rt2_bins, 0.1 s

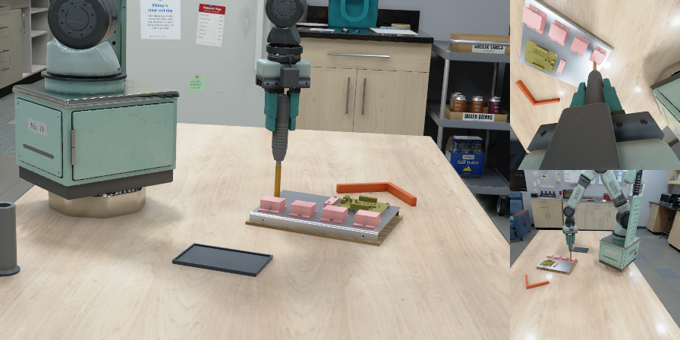R 276 240 193, -1 1 -100, -40 -92 -1, 31. Camera 1439 -890 502, -71 66 -24, 67 74 4

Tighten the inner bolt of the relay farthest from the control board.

0 128 128 128 128 128 128 255
